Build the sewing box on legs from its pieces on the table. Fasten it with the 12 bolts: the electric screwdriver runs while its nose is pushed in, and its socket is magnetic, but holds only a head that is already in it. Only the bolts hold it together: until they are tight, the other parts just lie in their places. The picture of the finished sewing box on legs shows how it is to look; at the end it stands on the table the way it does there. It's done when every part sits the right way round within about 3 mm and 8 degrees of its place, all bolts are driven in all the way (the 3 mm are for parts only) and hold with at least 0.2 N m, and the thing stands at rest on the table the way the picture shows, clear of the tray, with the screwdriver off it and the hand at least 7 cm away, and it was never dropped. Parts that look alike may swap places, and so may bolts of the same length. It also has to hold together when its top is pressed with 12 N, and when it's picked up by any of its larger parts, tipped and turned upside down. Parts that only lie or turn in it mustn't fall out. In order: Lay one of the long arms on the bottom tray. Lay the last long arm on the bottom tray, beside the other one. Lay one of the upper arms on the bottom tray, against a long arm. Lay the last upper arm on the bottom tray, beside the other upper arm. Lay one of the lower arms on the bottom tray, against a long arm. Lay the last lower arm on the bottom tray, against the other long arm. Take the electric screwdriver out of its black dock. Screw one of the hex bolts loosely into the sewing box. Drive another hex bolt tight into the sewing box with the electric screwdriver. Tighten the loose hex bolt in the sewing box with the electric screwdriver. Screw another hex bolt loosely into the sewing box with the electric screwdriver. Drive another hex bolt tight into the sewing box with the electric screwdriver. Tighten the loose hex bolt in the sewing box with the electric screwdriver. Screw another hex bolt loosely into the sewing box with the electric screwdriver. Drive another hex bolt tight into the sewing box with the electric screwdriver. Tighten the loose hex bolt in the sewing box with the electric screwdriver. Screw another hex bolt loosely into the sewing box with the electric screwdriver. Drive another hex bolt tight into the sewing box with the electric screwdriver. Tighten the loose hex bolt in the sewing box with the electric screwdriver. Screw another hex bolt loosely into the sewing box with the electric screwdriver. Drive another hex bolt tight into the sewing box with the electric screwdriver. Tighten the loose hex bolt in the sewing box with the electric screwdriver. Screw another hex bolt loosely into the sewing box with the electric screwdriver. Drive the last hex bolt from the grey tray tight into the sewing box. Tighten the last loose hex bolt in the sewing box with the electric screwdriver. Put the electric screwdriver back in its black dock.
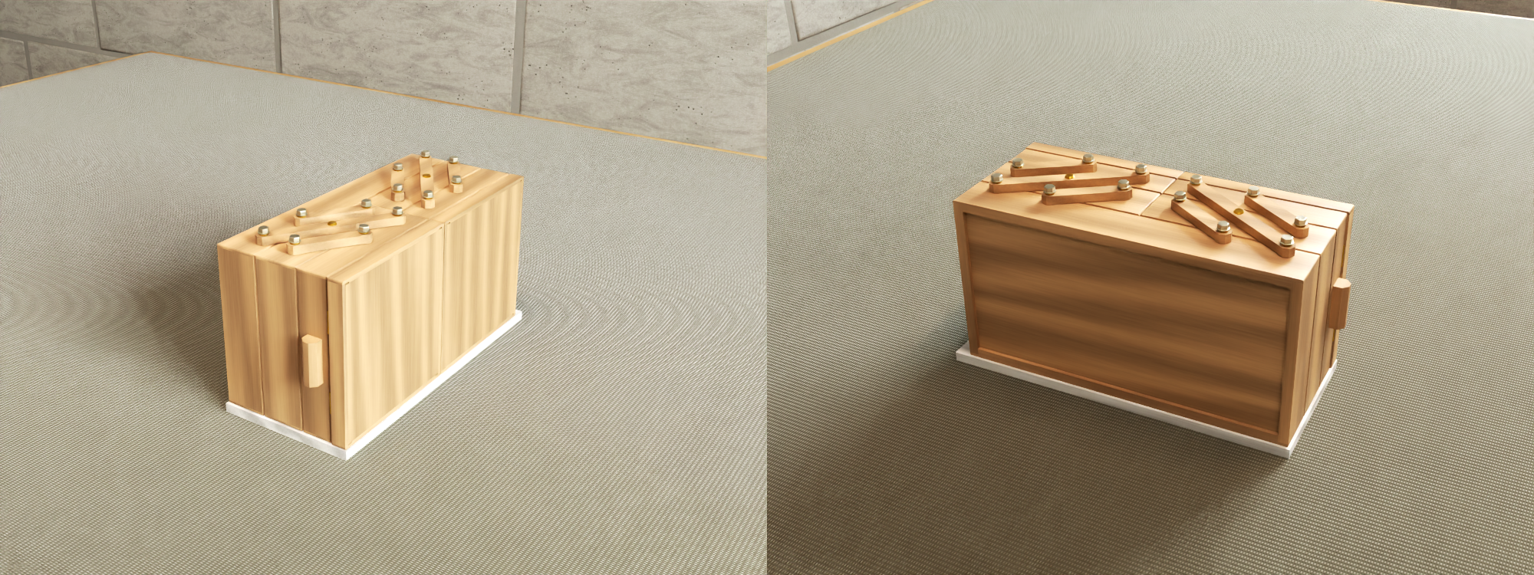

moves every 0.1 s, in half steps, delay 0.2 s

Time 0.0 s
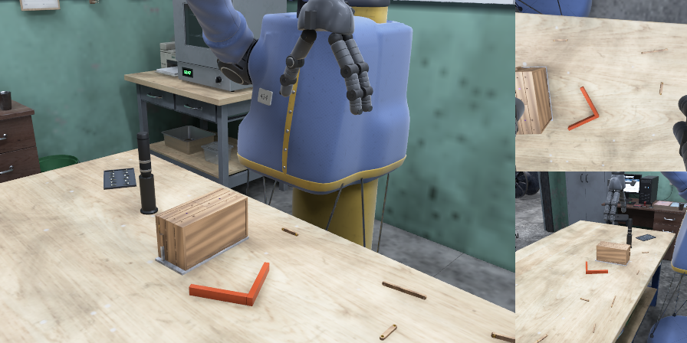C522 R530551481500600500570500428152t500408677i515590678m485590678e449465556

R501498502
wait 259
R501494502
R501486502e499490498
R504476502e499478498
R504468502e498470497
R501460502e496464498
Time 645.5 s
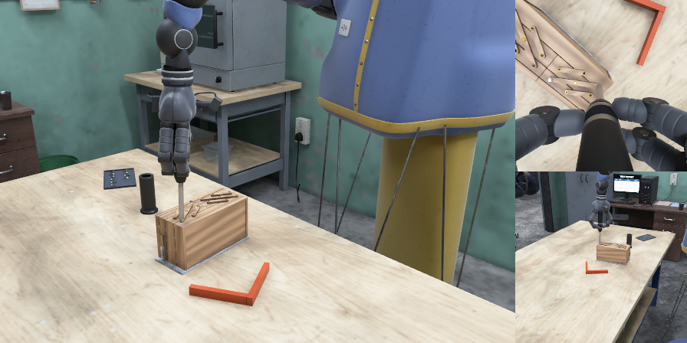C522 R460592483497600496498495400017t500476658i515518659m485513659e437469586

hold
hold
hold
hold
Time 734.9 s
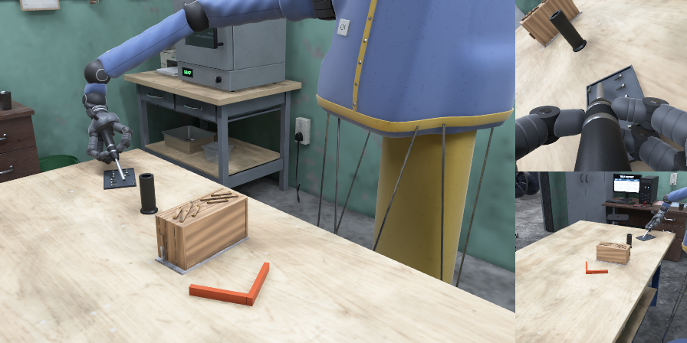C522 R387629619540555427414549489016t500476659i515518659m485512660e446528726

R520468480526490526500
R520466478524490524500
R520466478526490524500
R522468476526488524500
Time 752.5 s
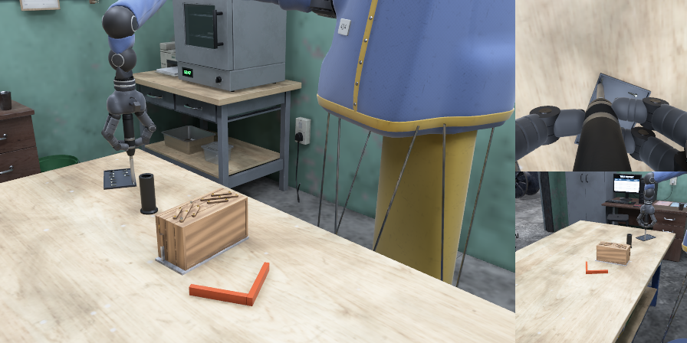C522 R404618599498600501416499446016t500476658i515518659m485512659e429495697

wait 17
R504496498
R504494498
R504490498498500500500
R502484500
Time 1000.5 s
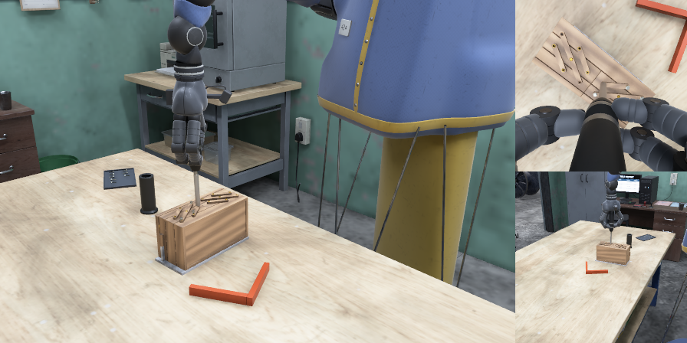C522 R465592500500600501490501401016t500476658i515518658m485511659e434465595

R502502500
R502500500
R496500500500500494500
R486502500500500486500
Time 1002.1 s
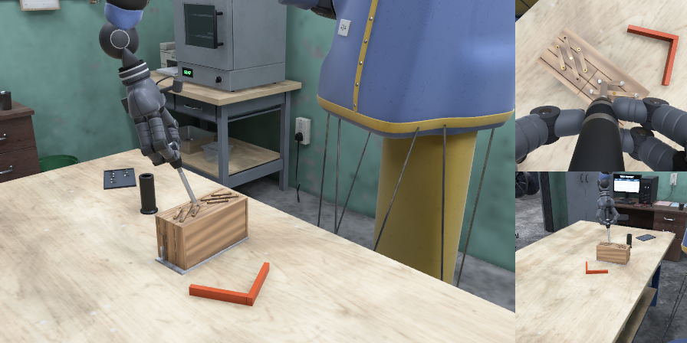C522 R454588498532595500491503400016t500476659i515518659m485511660e428474605

hold
hold
hold
hold
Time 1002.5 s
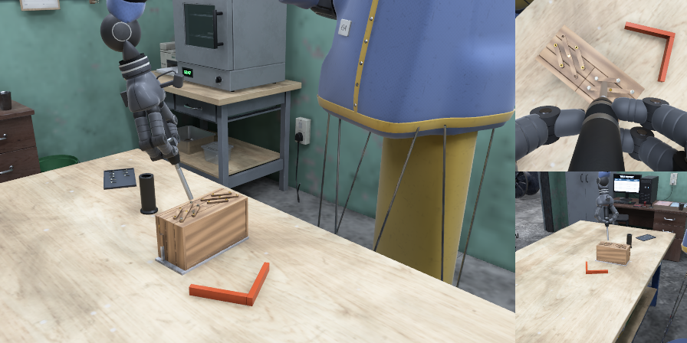C522 R453587498531595500491503400016t500476659i515518659m485511660e429473604

hold
hold
hold
hold
hold
hold
hold
hold
hold
hold
hold
hold
Rm500494496
hold
hold
hold
hold
hold
hold
hold
hold
hold
Ri500487494
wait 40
R504496496500498504500
R510494494498490508500e508486488
R516492490496482512500
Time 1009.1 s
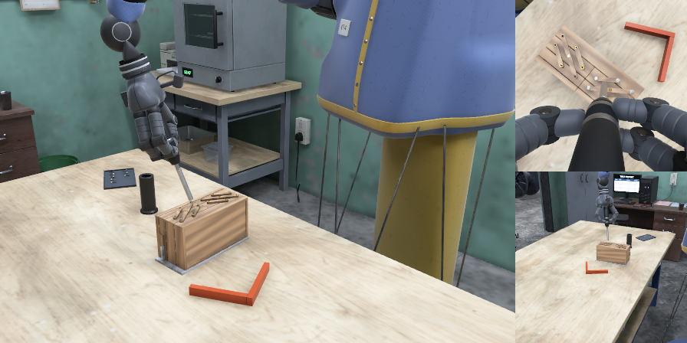C522 R453587497530595500491502400016t500476659i515518659m485511660e429472604

R520492488494476516500
R522492486494472516500
R522492486496472518500e522468468
R524494484496472518500
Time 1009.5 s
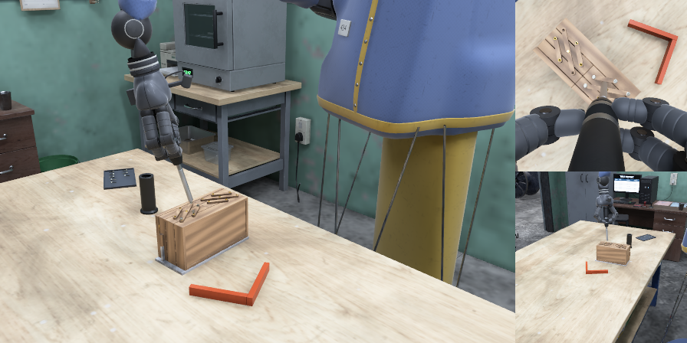C522 R457586495520598500509498400016t500476659i515518659m485511660e432467599

R526494484498470518500
R524494486498470518500e529468462
R524494486498472518500
R524494486500474516500
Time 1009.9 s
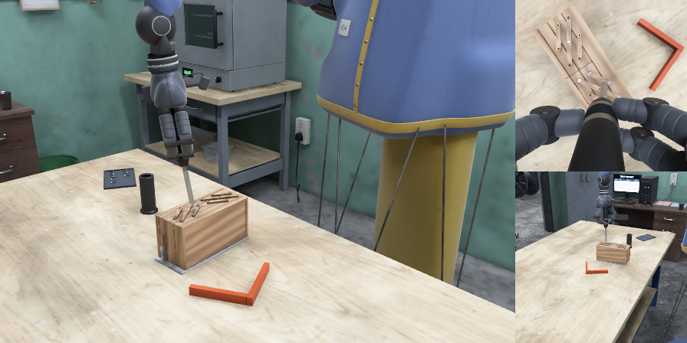C522 R460586492508600501528498404016t500476659i515518659m485511659e438459592

R520496488500476514500
R514502490500482510500
R510506494502490506500
R506506498502494504500
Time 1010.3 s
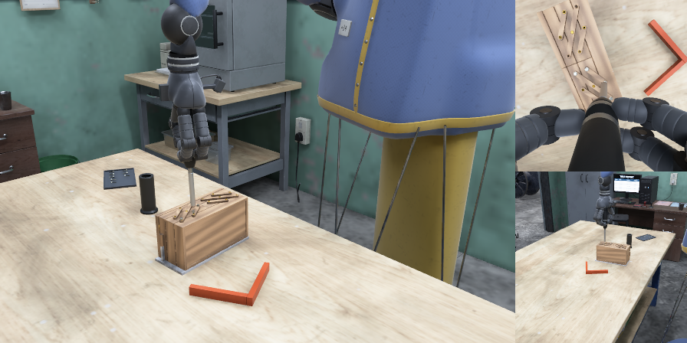C522 R464586490497600501547502412016t500476659i515518659m485511659e443455586

hold
hold
hold
hold
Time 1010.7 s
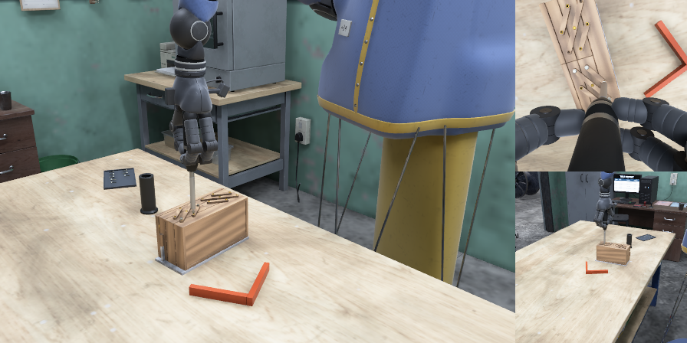C522 R465587490495600501549504413016t500476659i515518659m485511659e444455584

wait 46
R504498498
R504502500
R504506500
R502508500
R502506500e498506498
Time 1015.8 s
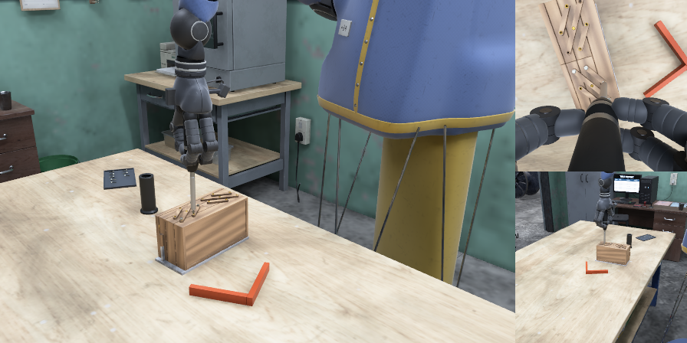C522 R465588490495600501549504413016t500476659i515518659m485511659e444455584

Ri500487495
hold
R502502498500500500500
hold
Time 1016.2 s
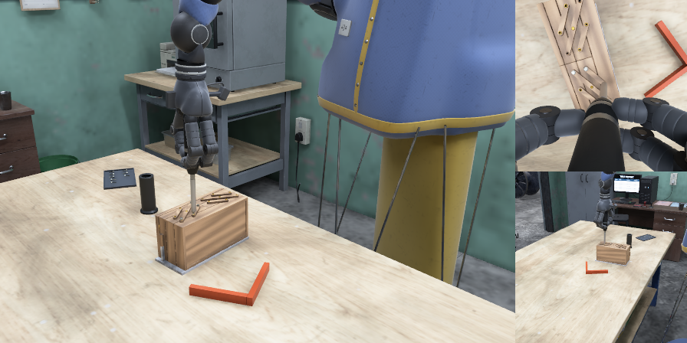C522 R465589490495600501549503413016t500476658i515518659m485511659e444455583

hold
hold
hold
hold
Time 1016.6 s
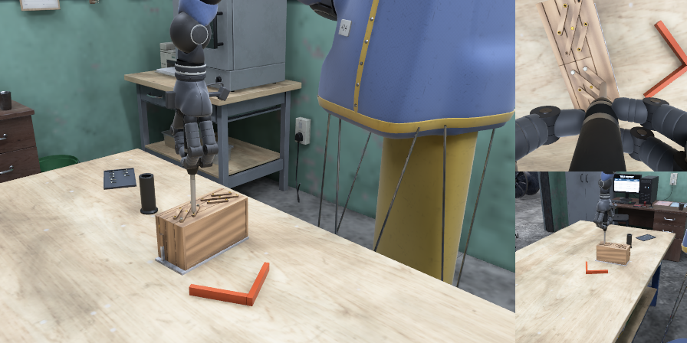C522 R465589489495600501549503413016t500476658i515518659m485511659e444456583

hold
hold
hold
hold
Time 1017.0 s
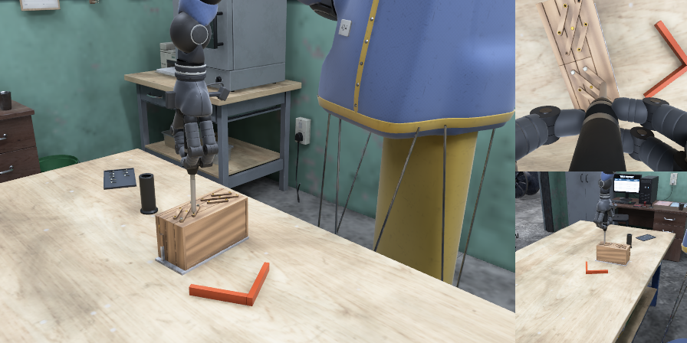C522 R465589489495600501549503413016t500476658i515518659m485511659e444456583

hold
hold
hold
hold
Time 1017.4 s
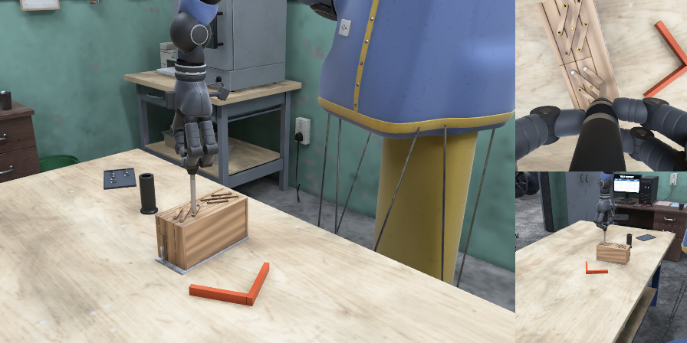C522 R465589489495600501549503413016t500476658i515518659m485511659e444456583

hold
hold
hold
hold
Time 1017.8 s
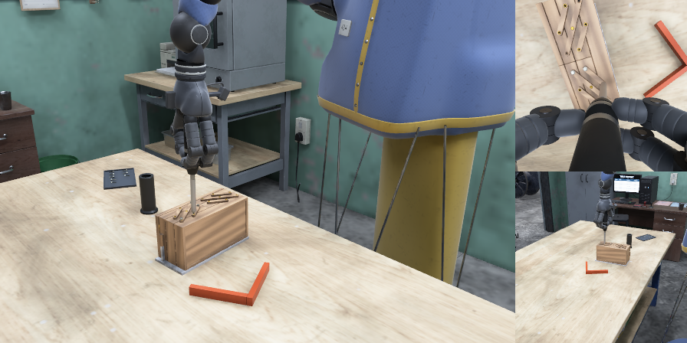C522 R465589489495600501549503413016t500476658i515518659m485511659e444456583

hold
hold
hold
hold
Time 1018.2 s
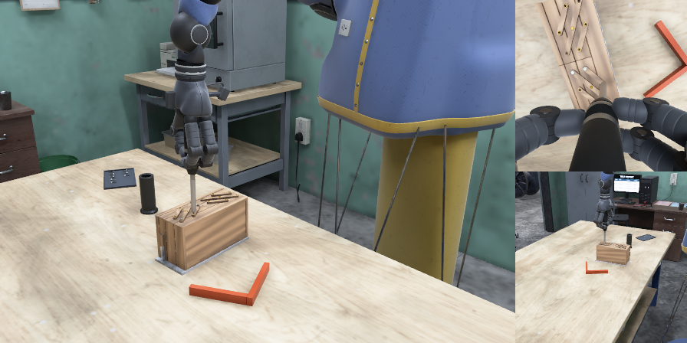C522 R465589489495600501549503413016t500476658i515518659m485511659e444456583

hold
hold
hold
hold
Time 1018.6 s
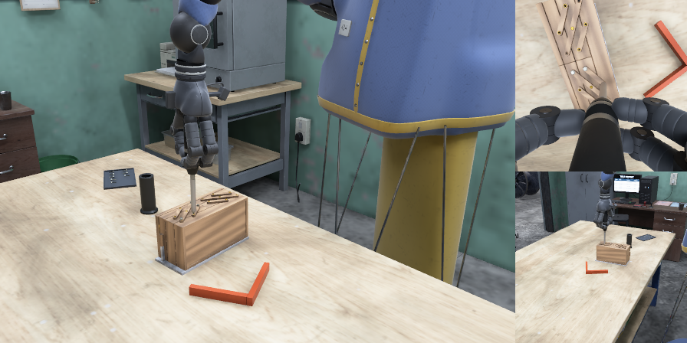C522 R465589489495600501549503413016t500476658i515518659m485511659e444456583

hold
hold
hold
hold
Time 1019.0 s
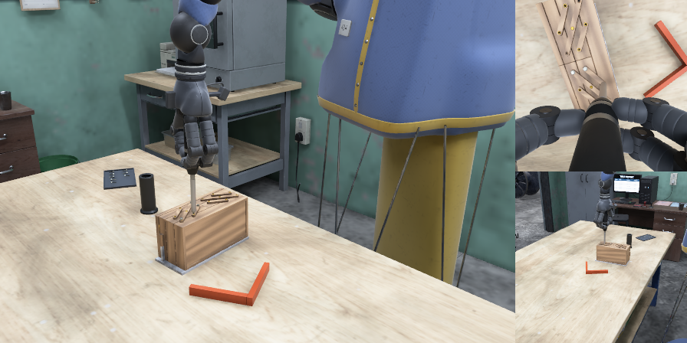C522 R465589489495600501549503413016t500476658i515518659m485511659e444456583

hold
hold
hold
hold
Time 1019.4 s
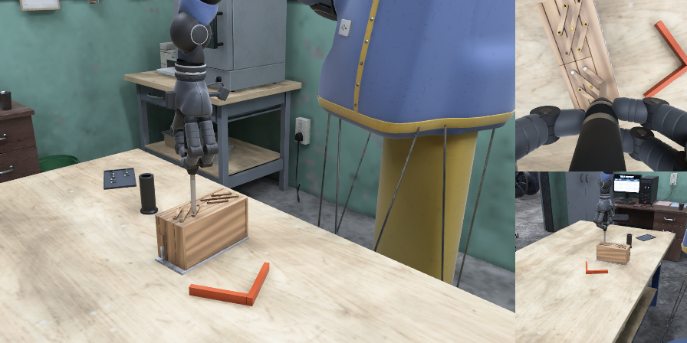C522 R465589489495600501549503413016t500476658i515518659m485511659e444456583

hold
hold
hold
hold
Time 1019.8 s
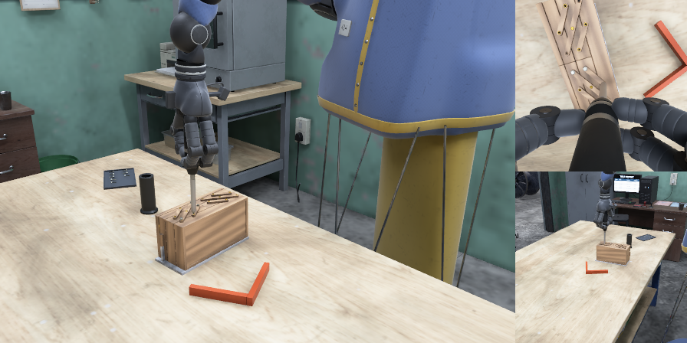C522 R465589489495600501549503413016t500476658i515518659m485511659e444456583

hold
hold
hold
hold
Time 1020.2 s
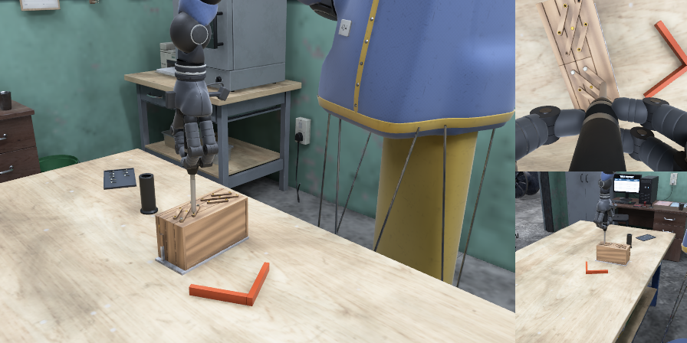C522 R465589489495600501549503413016t500476658i515518659m485511659e444456583

hold
hold
hold
hold
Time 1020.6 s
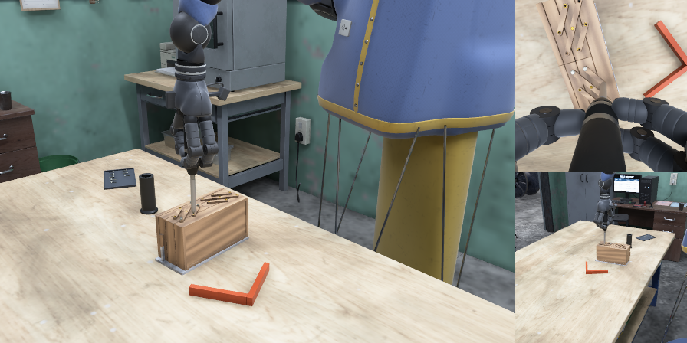C522 R465589489495600501549503413016t500476658i515518659m485511659e444456583

hold
R502504500
R502506500
R502508500
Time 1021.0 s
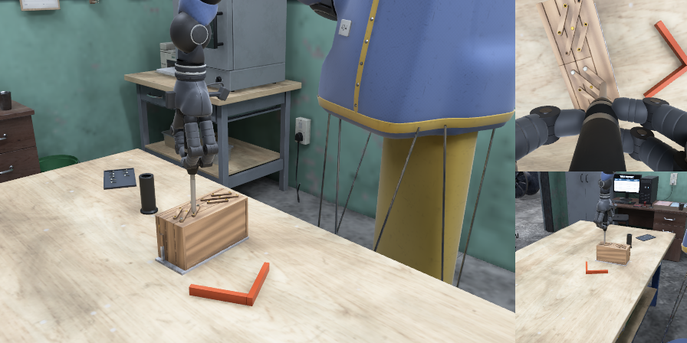C522 R465589489495600501549503413016t500476658i515518659m485511659e444456583

R502508500
R502508500
hold
R502506500
